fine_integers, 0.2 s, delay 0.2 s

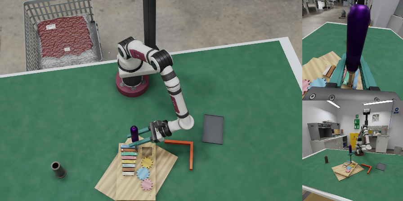R 383 -50 155, 2 -94 -35, -100 -3 0, 30. Camera 978 -49 1504, -50 7 -87, 16 99 -1
38342,-4979,15537,14928,-14510,10301,3048

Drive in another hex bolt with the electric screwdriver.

38273,-5033,15291,14949,-14519,10291,0
